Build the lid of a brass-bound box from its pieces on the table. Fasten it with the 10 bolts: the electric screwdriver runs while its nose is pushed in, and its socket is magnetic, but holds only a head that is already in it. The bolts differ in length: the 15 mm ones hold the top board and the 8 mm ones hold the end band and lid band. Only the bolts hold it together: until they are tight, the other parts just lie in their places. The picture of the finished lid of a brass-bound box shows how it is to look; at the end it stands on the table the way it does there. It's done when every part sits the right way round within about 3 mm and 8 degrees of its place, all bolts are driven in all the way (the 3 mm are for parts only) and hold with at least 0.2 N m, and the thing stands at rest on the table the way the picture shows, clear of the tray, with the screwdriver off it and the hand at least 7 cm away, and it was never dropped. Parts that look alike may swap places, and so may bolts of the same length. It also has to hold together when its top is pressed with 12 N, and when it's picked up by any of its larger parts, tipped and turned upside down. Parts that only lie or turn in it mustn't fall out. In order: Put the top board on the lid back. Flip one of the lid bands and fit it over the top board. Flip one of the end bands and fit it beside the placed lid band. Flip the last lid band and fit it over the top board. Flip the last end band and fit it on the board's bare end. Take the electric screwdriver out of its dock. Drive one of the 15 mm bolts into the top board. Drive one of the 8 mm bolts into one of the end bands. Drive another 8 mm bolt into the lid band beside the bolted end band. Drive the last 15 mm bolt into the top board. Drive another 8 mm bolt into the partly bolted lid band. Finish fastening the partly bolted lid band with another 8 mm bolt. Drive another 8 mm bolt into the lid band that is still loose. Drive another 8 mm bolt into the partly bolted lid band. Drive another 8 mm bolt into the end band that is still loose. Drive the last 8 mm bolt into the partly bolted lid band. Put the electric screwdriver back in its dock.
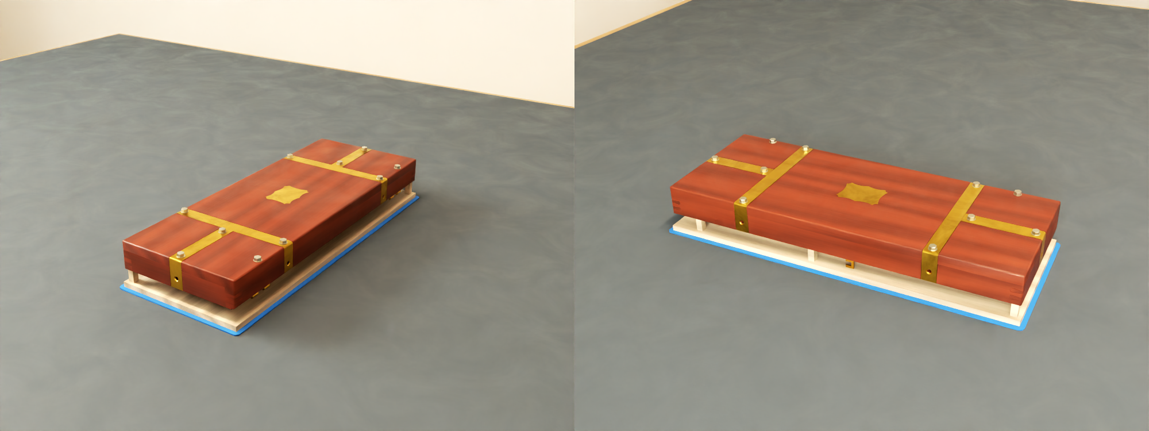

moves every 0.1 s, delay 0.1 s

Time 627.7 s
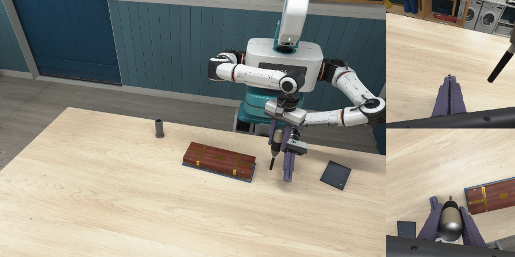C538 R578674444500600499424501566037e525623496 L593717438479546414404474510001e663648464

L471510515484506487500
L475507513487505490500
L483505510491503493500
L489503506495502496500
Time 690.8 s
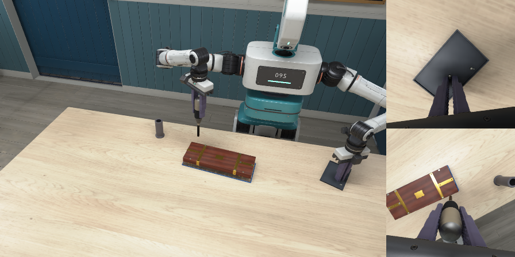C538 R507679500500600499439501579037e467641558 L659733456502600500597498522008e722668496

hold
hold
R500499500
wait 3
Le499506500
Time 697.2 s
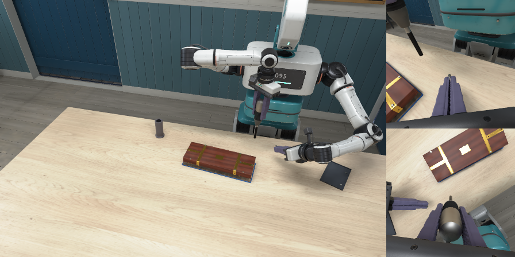C538 R572678497500600499444501583037e498620513 L593718488465555575592505539001e683688476

L461513518517498506500
L466513516515498505500
L471511513512498504500
L479508509509499503500
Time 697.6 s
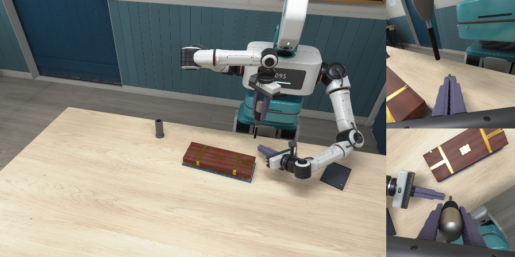C538 R572679497500600499444501583037e498620513 L577724495460533585591502542001e669698479

L487505506506499502500
L493503503503499501500
hold
hold
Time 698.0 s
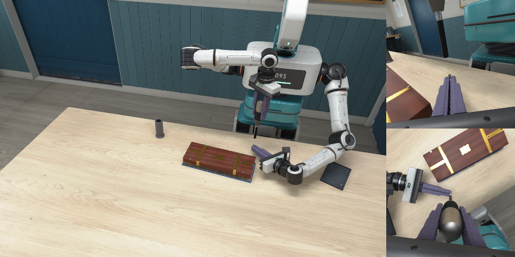C538 R572678497500600499444501583037e498620513 L572726497458524587590501543001e663702482

hold
hold
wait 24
L500498500
L500495500
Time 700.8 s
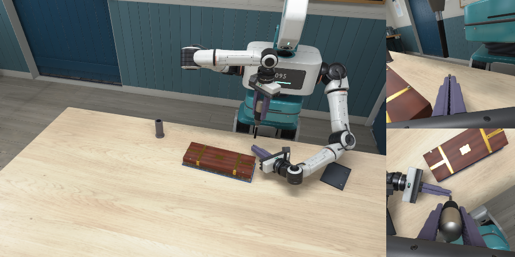C538 R572679497500600499444501583037e498620513 L572726497458525587590501543001e663702482

L500490500
L500486500
L500485500
L500485501
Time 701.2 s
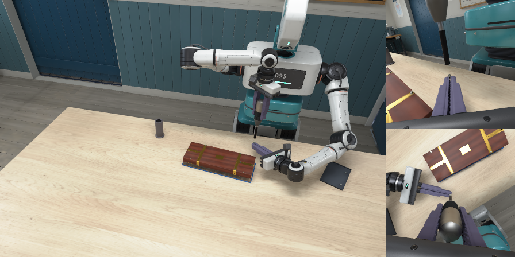C538 R572679497500600499444501583037e498620513 L572721497458525587590501543001e663701481

L500487500
L500489500
L500492500
L500494500
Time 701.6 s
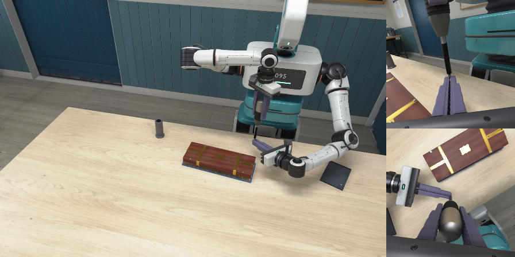C538 R572679497500600499444501583037e498620513 L572716497458525587590501543001e664700480

R500499500500497500500 L500496500
R500499500500493500500
R500500500500491500500 L500498500
R500500500500489500500
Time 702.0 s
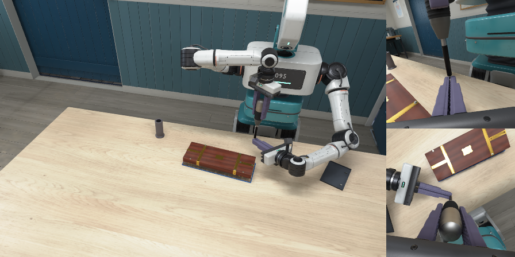C538 R572678497500600499438501579037e498621513 L572715497458525587590501543001e664699479

R500500500500488500500
R500500500500488500500
R500500500500489500500
R500500500500489500500
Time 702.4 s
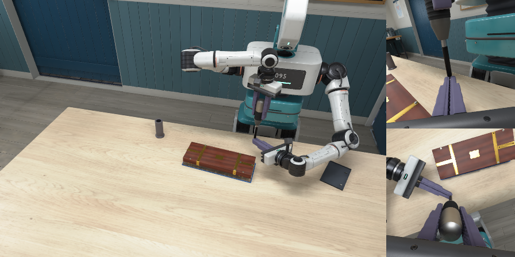C538 R572678497500600499425501567037e498622512 L572714497458525587590501543001e664699479

R500499500500489500500
R500499500500490500500
R500500500500496500500
R500500500499503500500
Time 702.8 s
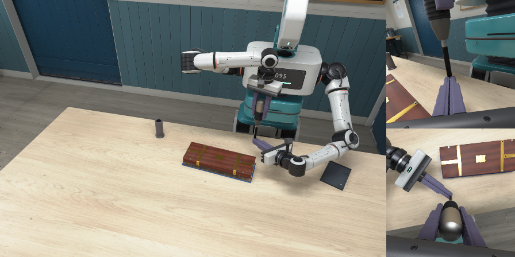C538 R572678497500600499416501555037e498624511 L572714497458525587590501543001e664699479

R500499501499505500500
R500499500
hold
hold
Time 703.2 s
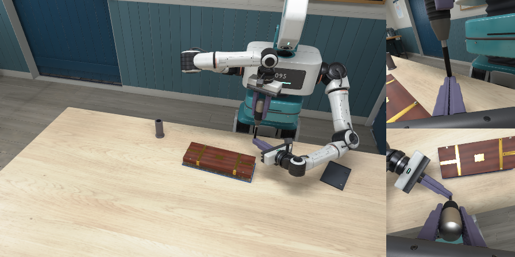C538 R572678497500600499419501558037e498623512 L572714497458525587590501543001e664699479

Re501511494 Le497505504
hold
hold
hold
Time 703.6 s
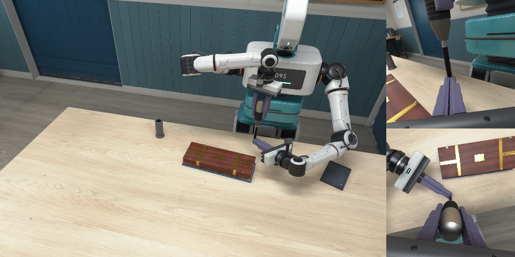C538 R572679497500600499419501559037e499626510 L572714497458525587590501543001e664700480

L500500501500500500514
L500500501500500500506
hold
hold
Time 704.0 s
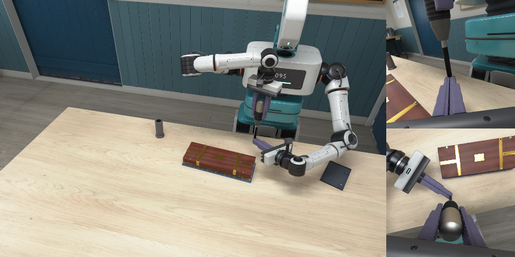C538 R572679497500600499419501559037e499626510 L572714497458525587590501543001e664700480

L500500500
R500497500
R500494500 L500500500
R500491500
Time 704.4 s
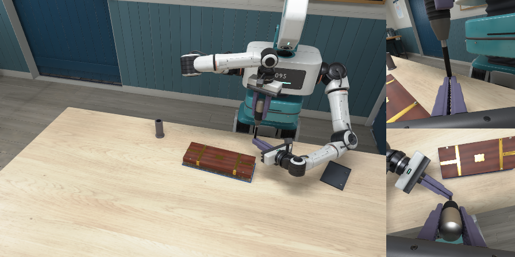C538 R572678497501600499419501559037e499626510 L572714497458525587590501543003e664700480

R500488501
R500486500
R500486500
R500486500
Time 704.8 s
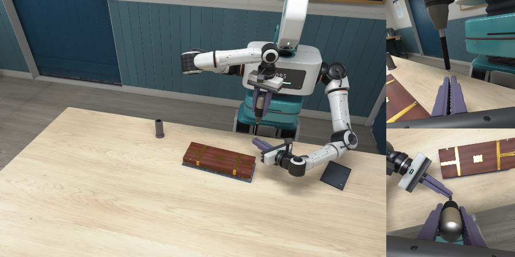C538 R572673497500600499419501559037e499624511 L572714497458525587590501543003e664700480

R501486500
R501488500
R500492500
R500495500
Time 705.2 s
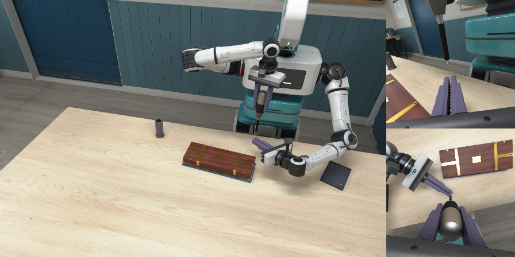C538 R572668497500600499419501558037e500622511 L572714497458525587590501543003e664700480

hold
hold
hold
Re500504497
hold
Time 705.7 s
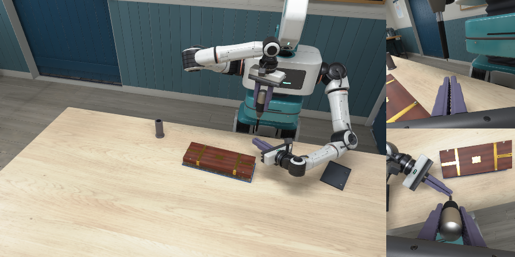C538 R572668497500600499419501558037e500621511 L572714497458525587590501543003e664700480

hold
hold
hold
hold
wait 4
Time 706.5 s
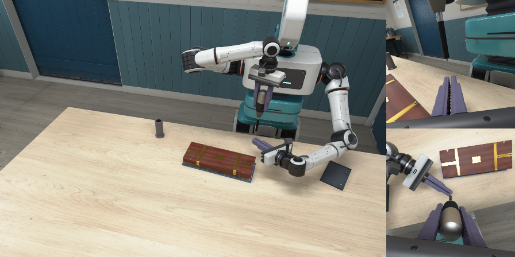C538 R572668497500600499419501558037e500622511 L572714497458525587590501543003e664700480

hold
hold
hold
hold
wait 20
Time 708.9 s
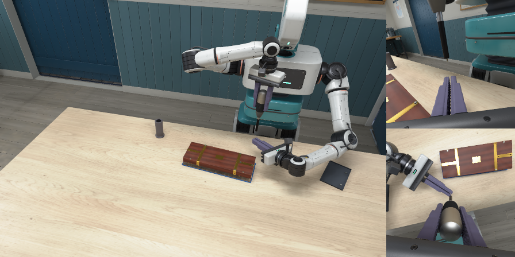C538 R572668497500600499419501559037e500622511 L572714497458525587590501543003e664700480

hold
hold
hold
hold
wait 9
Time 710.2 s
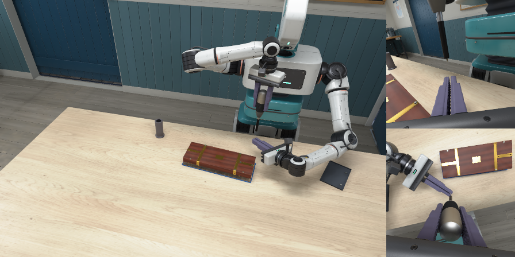C538 R572668497500600499419501559037e500622511 L572714497458525587590501543003e664700480

hold
hold
hold
hold
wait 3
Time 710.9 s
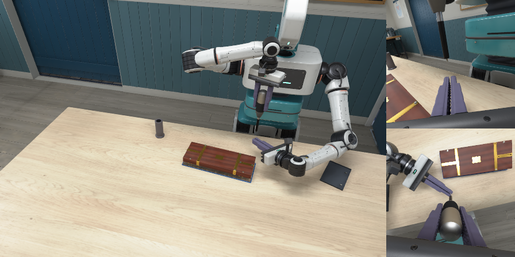C538 R572668497500600499419501559037e500622511 L572714497458525587590501543003e664700480

hold
hold
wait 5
R498498500 L501499499
R496496499e497494506 L501499497
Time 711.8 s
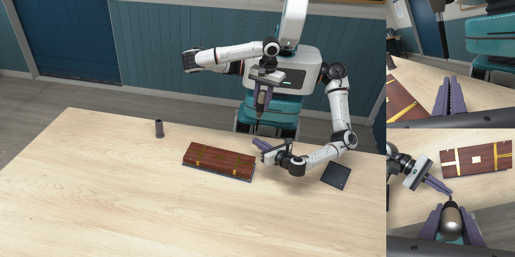C538 R572668497500600499419501559037e500622511 L572714497458525587590501543003e664700480

R489493496500501500500e492490512 L504498494
R481491493500503500500e487490517 L507497491500500499504
R470490489500504500500e481492523 L513495488498499497500
R460490485500505500500e477494528 L520494486496499494505
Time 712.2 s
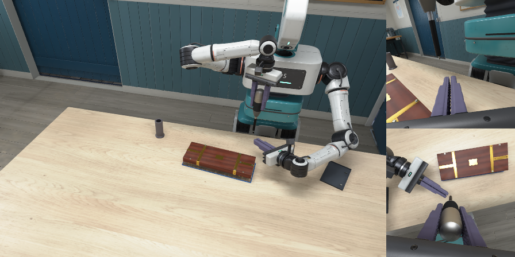C538 R567665495500600499420501560037e497619515 L574713495458525587590500543003e664699480

R453492482500506500500e476499529 L528492487494498490500
R449496482500506500500e477502528 L535491488493497487506
R448502481500506501500 L540490488491496485500
R448507481499506501500 L542489488490495483500
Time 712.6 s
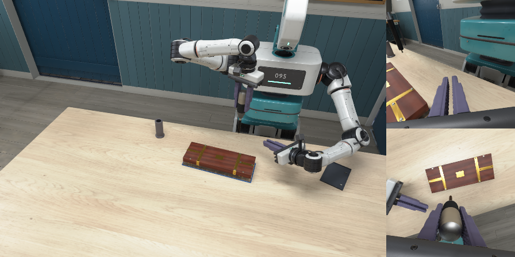C538 R548663488501600499425501567037e486619527 L586710489459538583588492547008e674694477

R449512481499506501500 L544491489490494483500
R450516481500507501500 L545494489490494483504
R453521482500507501500e488515512 L546497488490493484500
R456524483500506500500 L546499487489493484500
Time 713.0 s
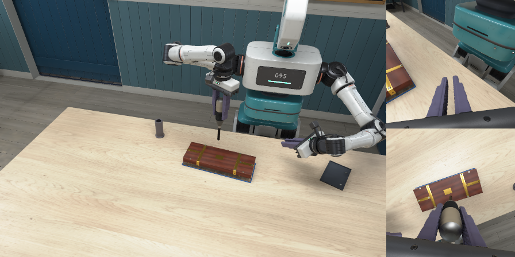C538 R525668479501600499432501573037e479626534 L604706484465560572579478557012e690683476

R464522486499505500500 L547501487489492484500
R471519489499504501500 L546503487489491485504
R481513492 L547504487489491486500e532477515
R490508496500501501500 L547504487488491486500
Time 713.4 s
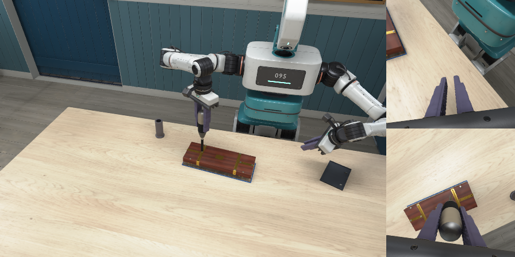C538 R509678473501600498438502579037e475632538 L625706478472579555564472571016e705674481

R496503499 L547506487487490486500
L546509487487490487500
R500499500 L545512487487489488500
L545514487487489489500
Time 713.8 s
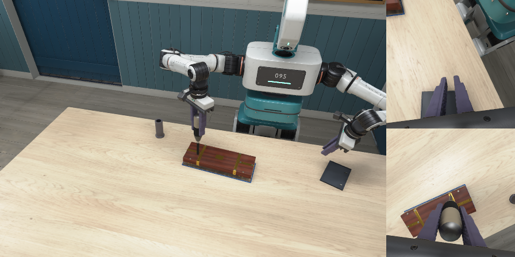C538 R506680472500600498439501579037e474634539 L645709473483592535547476585016e718666490

L544516487487489490500
R501499500 L543518488487489490500
L538519489488490491500
L531519491490491493500
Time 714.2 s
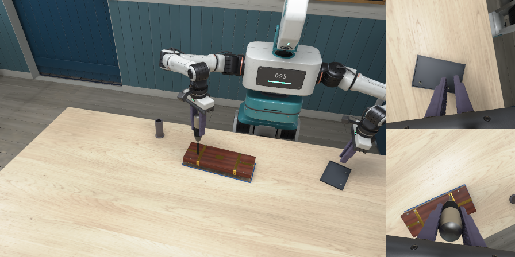C538 R506681472500600498439502579037e474634538 L664716467493599514528488595016e728661503

L522517493492494496500
L514515496495496497500
L507511499
L502507499
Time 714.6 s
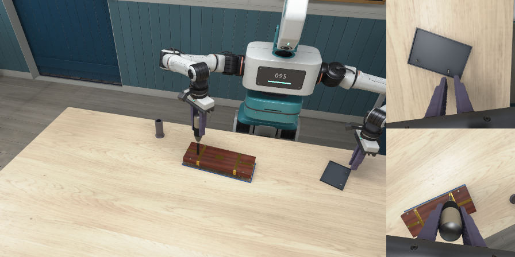C538 R506681472500600498439501579037e474634538 L674724465500600502518498598016e733658511

L500503499499500500500
L500501500
hold
hold
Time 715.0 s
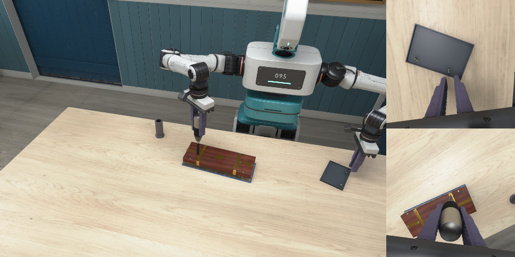C538 R506681472500600498439501579037e474634538 L675726464501600501518499598016e733658512

hold
hold
hold
hold
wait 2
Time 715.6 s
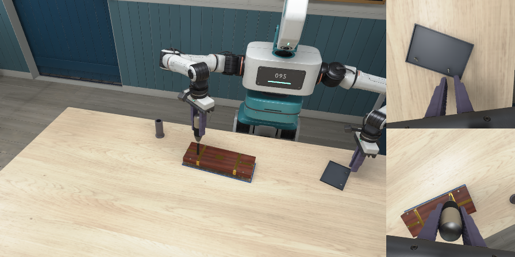C538 R506681472500600498439501579037e474634538 L675726464501600501518499598016e733658512

hold
hold
hold
hold
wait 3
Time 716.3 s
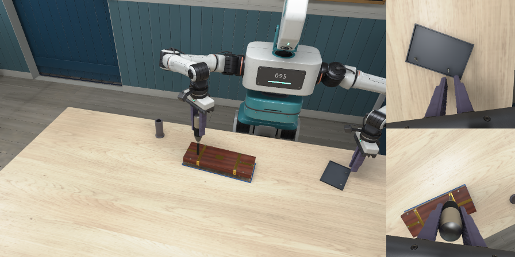C538 R506681472500600498439501579037e474634538 L675726464501600501518499598016e733658512

hold
hold
hold
hold
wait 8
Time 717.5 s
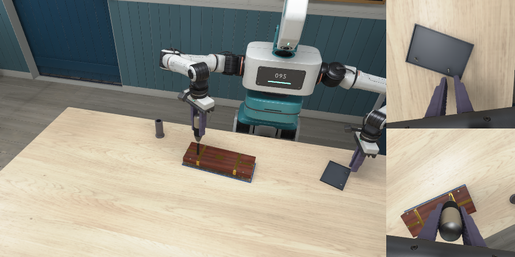C538 R506681472500600498439501579037e474634538 L675726464501600501518499598016e733658512

hold
hold
hold
hold
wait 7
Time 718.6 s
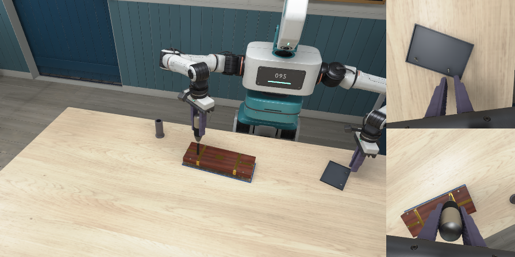C538 R506681472500600498439501579037e474634538 L675726464501600501518499598016e733658512

hold
hold
hold
hold
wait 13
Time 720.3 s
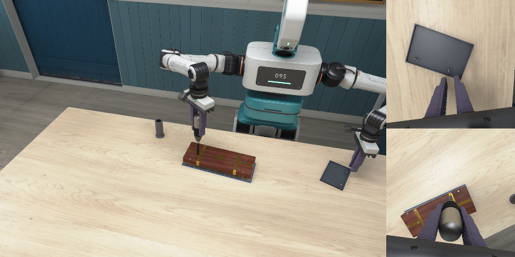C538 R506681472500600498439501579037e474634538 L675726464501600501518499598016e733658512

hold
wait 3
R500499500
R500502500
R501507500
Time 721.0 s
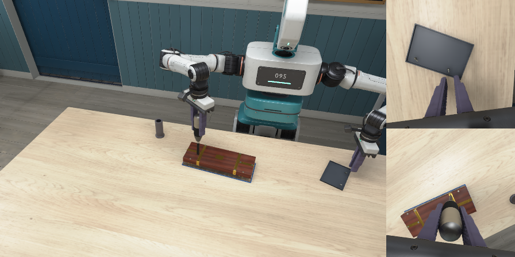C538 R506681472500600498439501579037e474634538 L675726464501600501518499598016e733658512

R501512501
R501513501
R501512501
R501509500
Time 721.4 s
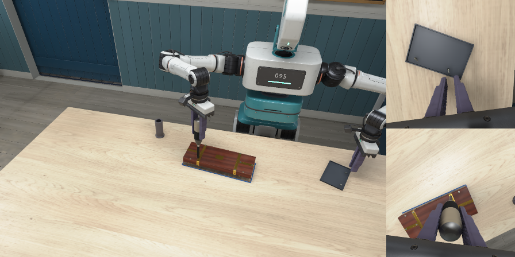C538 R506686472500600498439501579037e474636539 L675726464501600501518499598016e733658512

R500506500
R500503500
R500501501
R500500501
